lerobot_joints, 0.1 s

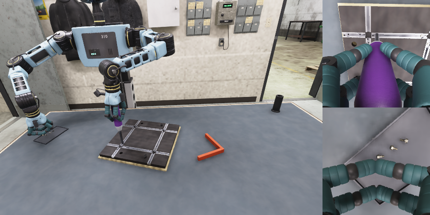R joints 54 54 -81 92 -111 82 99, 420 -301 28, -16 -10 -98, -52 86 0, 0, tips 19 -6 108, 19 5 107, -19 5 108, -19 -5 107. L joints 86 37 -97 88 89 -79 36, 514 155 166, -1 -4 -100, -97 25 0, 9, tips 21 12 130, 19 -13 130, -19 -6 127, -19 7 127. Torso joints 731. Base. Camera 1162 385 548, -89 -4 -46, -2 100 -5
{"right_j1.pos": 53.7, "right_j2.pos": 54.0, "right_j3.pos": -80.6, "right_j4.pos": 92.2, "right_j5.pos": -110.9, "right_j6.pos": 81.9, "right_j7.pos": 98.9, "right_grip.pos": 0, "right_thumb_x.pos": 18.6, "right_thumb_y.pos": -5.9, "right_thumb_z.pos": 107.6, "right_index_x.pos": 18.6, "right_index_y.pos": 4.6, "right_index_z.pos": 107.3, "right_middle_x.pos": -18.6, "right_middle_y.pos": 5.2, "right_middle_z.pos": 107.8, "right_ring_x.pos": -18.6, "right_ring_y.pos": -5.0, "right_ring_z.pos": 107.5, "left_j1.pos": 85.9, "left_j2.pos": 37.2, "left_j3.pos": -97.0, "left_j4.pos": 87.9, "left_j5.pos": 88.7, "left_j6.pos": -79.0, "left_j7.pos": 36.3, "left_grip.pos": 8, "left_thumb_x.pos": 21.0, "left_thumb_y.pos": 12.0, "left_thumb_z.pos": 129.5, "left_index_x.pos": 18.6, "left_index_y.pos": -12.9, "left_index_z.pos": 129.7, "left_middle_x.pos": -18.6, "left_middle_y.pos": -6.3, "left_middle_z.pos": 127.5, "left_ring_x.pos": -18.6, "left_ring_y.pos": 6.6, "left_ring_z.pos": 127.3, "t1.pos": 731.5, "forward.pos": 0.0, "left.pos": 0.0, "turn_left.pos": 0.0}

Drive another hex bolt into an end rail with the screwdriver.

{"right_j1.pos": 53.9, "right_j2.pos": 53.9, "right_j3.pos": -80.5, "right_j4.pos": 92.2, "right_j5.pos": -110.7, "right_j6.pos": 82.2, "right_j7.pos": 98.8, "right_grip.pos": 0, "right_thumb_x.pos": 18.6, "right_thumb_y.pos": -0.1, "right_thumb_z.pos": 103.8, "right_index_x.pos": 18.6, "right_index_y.pos": -3.7, "right_index_z.pos": 100.7, "right_middle_x.pos": -18.6, "right_middle_y.pos": -3.8, "right_middle_z.pos": 100.7, "right_ring_x.pos": -18.6, "right_ring_y.pos": 3.8, "right_ring_z.pos": 100.3, "left_j1.pos": 85.6, "left_j2.pos": 37.0, "left_j3.pos": -97.1, "left_j4.pos": 87.3, "left_j5.pos": 88.7, "left_j6.pos": -78.7, "left_j7.pos": 35.9, "left_grip.pos": 0, "left_thumb_x.pos": 18.8, "left_thumb_y.pos": 1.0, "left_thumb_z.pos": 124.7, "left_index_x.pos": 18.6, "left_index_y.pos": 6.6, "left_index_z.pos": 120.0, "left_middle_x.pos": -18.6, "left_middle_y.pos": 7.4, "left_middle_z.pos": 120.1, "left_ring_x.pos": -18.6, "left_ring_y.pos": -7.2, "left_ring_z.pos": 120.1, "t1.pos": 731.2, "forward.pos": 0.0, "left.pos": -0.1, "turn_left.pos": 0.0}
